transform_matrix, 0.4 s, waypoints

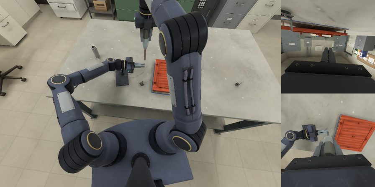R 565 -123 302, 0 0 -100, -2 -100 0, 34. L 560 -110 94, -2 -98 -18, 100 -2 0, 2. Base. Camera 37 -9 690, 45 -7 -89, -16 -99 0
right matrix: 1.000 -0.018 -0.003 0.565 -0.018 -1.000 -0.001 -0.123 -0.003 0.001 -1.000 0.302; gripper: 0.034
left matrix: 0.007 1.000 -0.021 0.560 0.181 -0.022 -0.983 -0.110 -0.983 0.003 -0.181 0.094; gripper: 0.002
base: 0.000 0.000 0.000

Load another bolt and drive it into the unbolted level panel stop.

right matrix: 1.000 -0.018 -0.003 0.562 -0.019 -1.000 -0.002 -0.112 -0.003 0.002 -1.000 0.304; gripper: 0.001
left matrix: 0.007 1.000 -0.021 0.560 0.182 -0.022 -0.983 -0.110 -0.983 0.003 -0.182 0.094; gripper: 0.000
